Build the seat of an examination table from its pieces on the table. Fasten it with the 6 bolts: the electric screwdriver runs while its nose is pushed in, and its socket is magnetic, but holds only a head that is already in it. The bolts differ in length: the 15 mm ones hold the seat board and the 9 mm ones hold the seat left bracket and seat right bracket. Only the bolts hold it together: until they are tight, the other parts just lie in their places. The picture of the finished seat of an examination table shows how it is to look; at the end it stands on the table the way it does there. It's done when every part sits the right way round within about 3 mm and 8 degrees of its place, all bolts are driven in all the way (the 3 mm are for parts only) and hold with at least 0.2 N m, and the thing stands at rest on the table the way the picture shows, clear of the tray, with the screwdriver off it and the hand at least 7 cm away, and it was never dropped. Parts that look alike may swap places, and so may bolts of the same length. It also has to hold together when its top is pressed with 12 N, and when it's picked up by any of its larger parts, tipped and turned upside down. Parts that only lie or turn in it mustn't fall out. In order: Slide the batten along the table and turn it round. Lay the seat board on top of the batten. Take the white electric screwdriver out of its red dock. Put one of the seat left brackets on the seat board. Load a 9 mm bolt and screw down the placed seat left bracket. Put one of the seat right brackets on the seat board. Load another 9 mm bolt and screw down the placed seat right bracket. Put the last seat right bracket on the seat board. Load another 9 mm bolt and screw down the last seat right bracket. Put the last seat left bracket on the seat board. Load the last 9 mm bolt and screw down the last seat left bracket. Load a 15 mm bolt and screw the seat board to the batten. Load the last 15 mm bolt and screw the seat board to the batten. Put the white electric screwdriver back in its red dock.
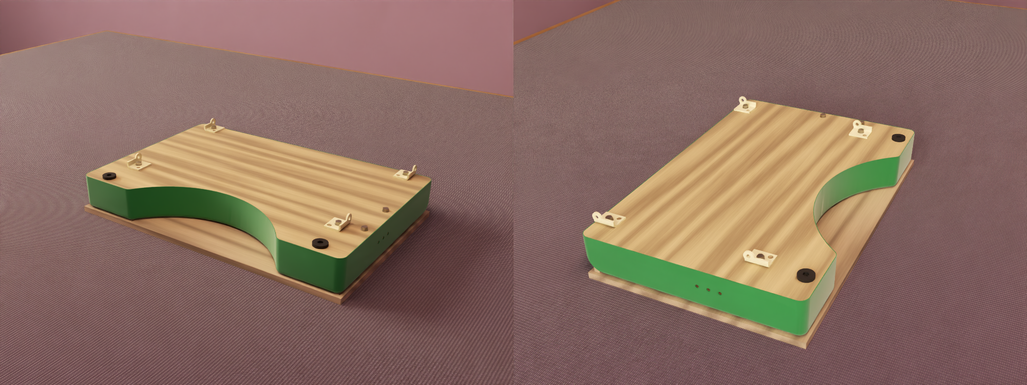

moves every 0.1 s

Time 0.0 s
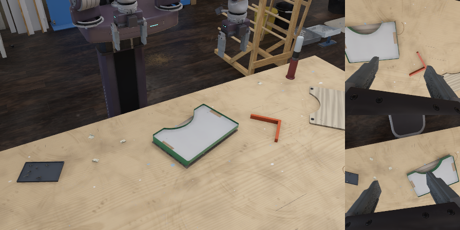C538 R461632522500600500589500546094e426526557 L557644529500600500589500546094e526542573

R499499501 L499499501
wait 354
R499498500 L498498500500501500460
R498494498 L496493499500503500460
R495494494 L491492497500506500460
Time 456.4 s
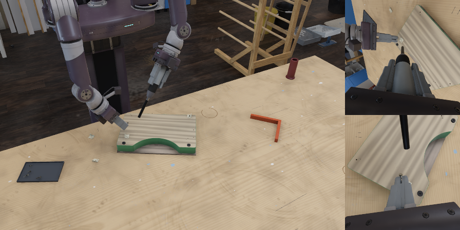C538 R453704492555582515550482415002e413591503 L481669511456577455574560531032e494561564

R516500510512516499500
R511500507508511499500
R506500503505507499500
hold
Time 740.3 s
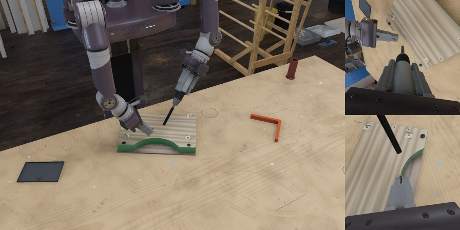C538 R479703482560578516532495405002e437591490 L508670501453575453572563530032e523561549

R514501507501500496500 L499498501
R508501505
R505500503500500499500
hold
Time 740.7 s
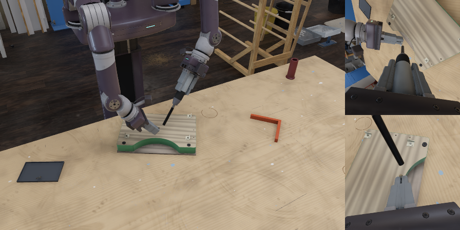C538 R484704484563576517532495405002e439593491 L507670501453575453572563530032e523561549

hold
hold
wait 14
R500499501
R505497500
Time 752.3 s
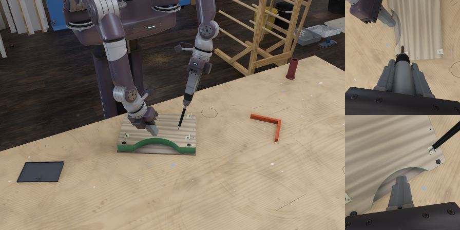C538 R483703480537591516590468470000e447587494 L516666494476594476541532585032e516553543

R500505502492477507500 L507500487504525484500
R500508501495485505500 L506500486505526485500
R500510502498493502500 L505500486506526486500
R500507501 L505500488507524488500
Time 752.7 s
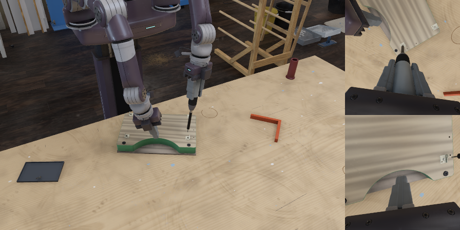C538 R483707480527595516596474495000e451589495 L519667488492599491576512564032e511557538

R500504501 L504501489506521490500
L503504494504514494500
L501507498502506497500
L500506500
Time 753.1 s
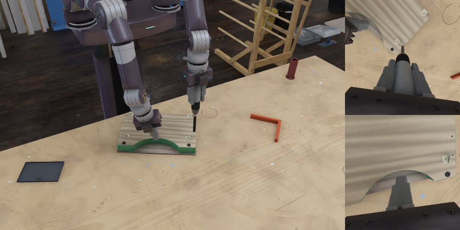C538 R483709480527595516596474495000e451591495 L520669484501600498589500546032e508562534

L500504501
hold
hold
hold
hold
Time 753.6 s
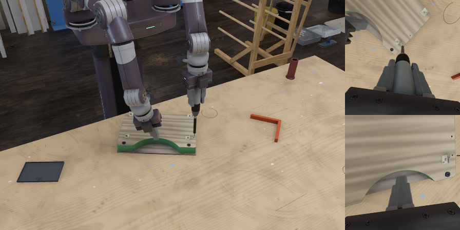C538 R483708480527595516596474495000e451591495 L521671484501600498589500546032e509564533

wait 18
R499500501
R499506501
R498513502
R498514503
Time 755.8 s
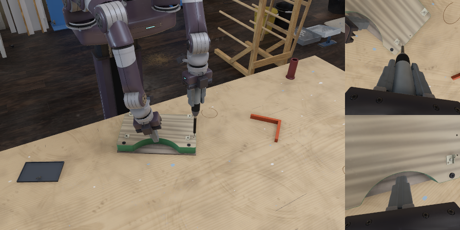C538 R483712480527595516596474495000e451594495 L521671484501600498589500546032e509564533

R499511503
R500507502499500501500
R500504502
hold
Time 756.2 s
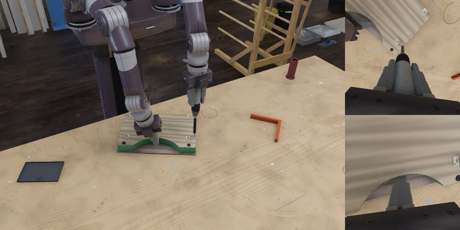C538 R483716481526595516597475495000e452597495 L521671484501600498589500546032e509564533

hold
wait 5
R499501503
R500502504
R500502505
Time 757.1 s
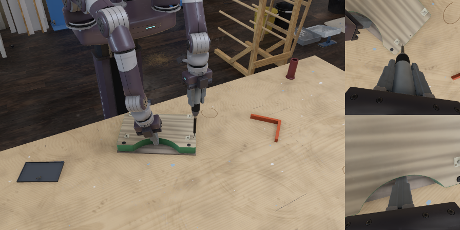C538 R483716481526595516597475495000e452598496 L521671484501600498589500546032e509564533

R500502505
R499502507
L499498502
R499501506
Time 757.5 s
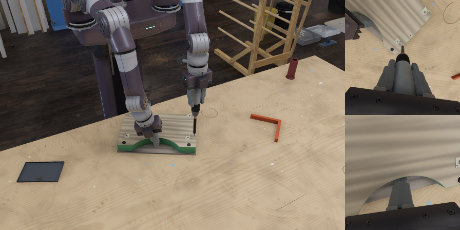C538 R483717482526595515597474495000e452598496 L520671484501600498589500546032e508563533

hold
R499501506
hold
R499501507
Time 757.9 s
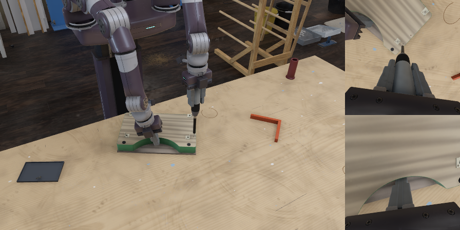C538 R483718482526595515597474495000e452598496 L520671484501600498589500546032e508563533

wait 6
R499500506
hold
R499501507
hold
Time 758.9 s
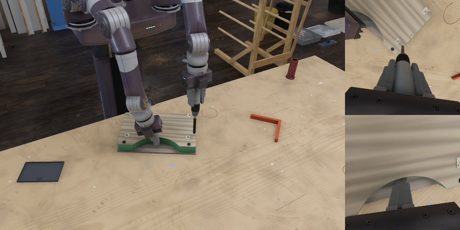C538 R484718482526595514597474495000e453598496 L520671484501600498589500546032e508563533

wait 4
R499501507
hold
hold
R499501505
hold
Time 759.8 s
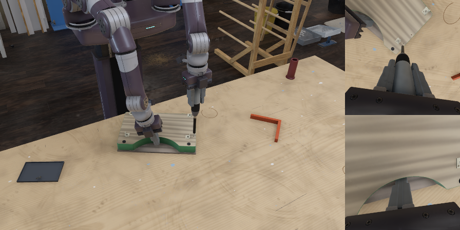C538 R484718483526595515597474495000e453598496 L520671484501600498589500546032e508563533

R499502506
hold
hold
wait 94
L500499504
